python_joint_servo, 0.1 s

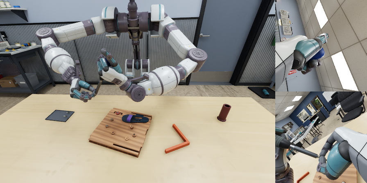R joints 99 62 -102 109 -60 -12 -146, 745 -134 221, 17 94 -31, 99 -17 3, 0, tips 24 49 134, 28 66 136, 9 56 79. L joints 86 29 -83 86 50 59 132, 708 -82 426, -47 -51 72, -87 42 -26, 0, tips 86 -117 98, 31 -42 88, 7 -42 72. Torso joints 468. Base. Camera 1233 127 550, -85 -9 -52, -8 100 -3
right.servo_j([1.723, 1.089, -1.776, 1.899, -1.050, -0.205, -2.542])
right.gripper.move(0.000)
right.move_thumb(0.024, 0.049, 0.134)
right.move_index(0.028, 0.066, 0.136)
right.move_middle(0.009, 0.056, 0.079)
left.servo_j([1.493, 0.508, -1.454, 1.508, 0.874, 1.031, 2.309])
left.gripper.move(0.000)
left.move_thumb(0.086, -0.117, 0.098)
left.move_index(0.031, -0.042, 0.088)
left.move_middle(0.007, -0.042, 0.072)
torso.move(0.468)
base.move(0.000, 0.000, 0.000)

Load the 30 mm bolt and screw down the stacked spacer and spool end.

right.servo_j([1.724, 1.089, -1.777, 1.900, -1.049, -0.206, -2.543])
right.move_thumb(0.027, 0.063, 0.128)
right.move_index(0.031, 0.051, 0.124)
right.move_middle(0.009, 0.056, 0.078)
left.move_thumb(0.084, -0.118, 0.098)
left.move_index(0.032, -0.042, 0.081)
left.move_middle(0.008, -0.045, 0.070)
